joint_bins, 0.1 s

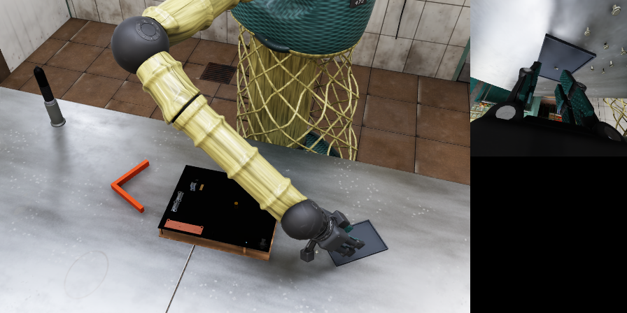R joints 99 65 50 96 140 45 -88, 694 -364 826, 5 65 -76, -100 8 1, 38. Torso joints 696. Base. Camera 1094 -893 1762, -60 33 -73, 48 88 0

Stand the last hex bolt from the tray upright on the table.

122 125 134 121 137 141 112 95 128 128 128 128
